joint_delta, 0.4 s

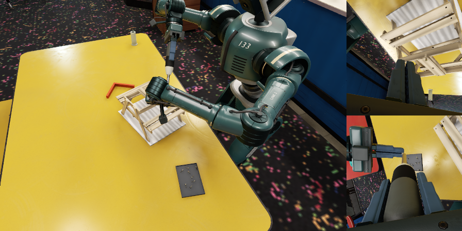R joints 95 51 -66 131 93 -68 95, 377 -56 394, 36 60 -72, -4 -75 -66, 36. L joints 92 37 -87 90 124 -80 111, 445 65 272, -29 -50 -81, 86 -50 0, 2. Torso joints 399. Base. Camera 667 712 885, -26 -66 -70, -93 37 0

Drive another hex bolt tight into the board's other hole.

R500500503502499503503464 L502499501502501499504498 B500500500
